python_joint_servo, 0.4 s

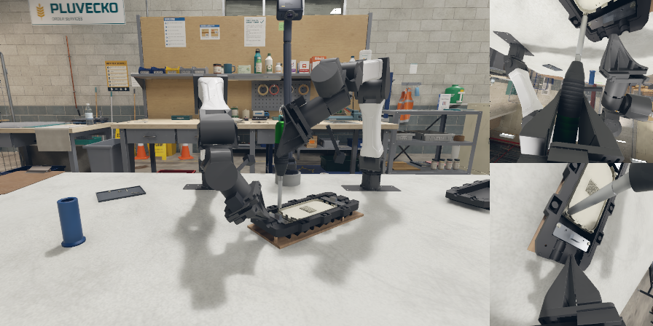R joints 11 39 77 61 54 23, 433 -109 54, -7 58 -81, 20 80 56, 2. L joints 38 20 78 44 43 -45, 363 -69 191, -12 -83 -54, 99 -16 2, 35. Camera 1019 -143 312, -97 -3 -22, -3 100 0
right.servo_j([0.199, 0.675, 1.347, 1.058, 0.950, 0.402])
right.gripper.move(0.002)
left.servo_j([0.665, 0.346, 1.368, 0.768, 0.752, -0.781])
left.gripper.move(0.035)

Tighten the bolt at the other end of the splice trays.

left.gripper.move(0.025)
